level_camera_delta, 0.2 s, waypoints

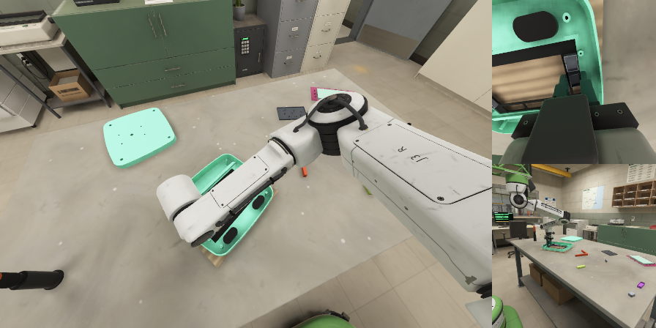R -138 552 139, -1 100 1, -64 0 -77, 25. Base. Head -20 56. Camera 1344, 0 83 56, 100 0 0

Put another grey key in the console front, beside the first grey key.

R502497500
